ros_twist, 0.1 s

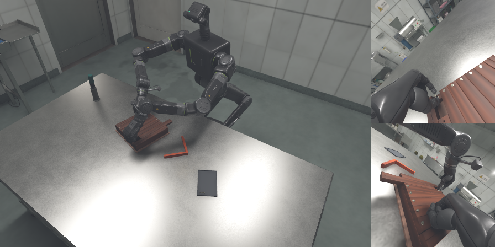R 572 74 36, 22 28 -93, 60 72 36, 0, tips 34 68 98, 21 43 63, 5 40 64, -10 38 59, -22 37 55. L 721 221 58, 0 0 -100, -100 -9 0, 3, tips 14 -33 125, 17 -58 125, 7 -45 69, -10 -42 62, -22 -41 56. Base. Camera 1042 1152 1059, -43 -59 -68, -81 59 1

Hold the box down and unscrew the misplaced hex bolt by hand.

right_twist: {linear: {x: 0.000, y: 0.000, z: 0.000}, angular: {x: 0.00, y: 0.00, z: 0.00}}
right_gripper: {position: 0.000}
right_thumb: {thumb_x: 0.000, thumb_y: 0.000, thumb_z: 0.000}
right_index: {index_x: 0.000, index_y: 0.000, index_z: 0.000}
right_middle: {middle_x: 0.000, middle_y: 0.000, middle_z: 0.000}
right_ring: {ring_x: 0.000, ring_y: 0.000, ring_z: 0.000}
right_little: {little_x: 0.000, little_y: 0.000, little_z: 0.000}
left_twist: {linear: {x: 0.000, y: 0.000, z: 0.000}, angular: {x: 0.00, y: 0.00, z: 0.00}}
left_gripper: {position: 0.000}
left_thumb: {thumb_x: -0.028, thumb_y: -0.031, thumb_z: 0.001}
left_index: {index_x: 0.033, index_y: 0.021, index_z: 0.001}
left_middle: {middle_x: 0.000, middle_y: 0.000, middle_z: 0.000}
left_ring: {ring_x: 0.000, ring_y: 0.000, ring_z: 0.000}
left_little: {little_x: 0.000, little_y: 0.000, little_z: 0.000}
cmd_vel: {linear: {x: 0.000, y: 0.000}, angular: {z: 0.00}}
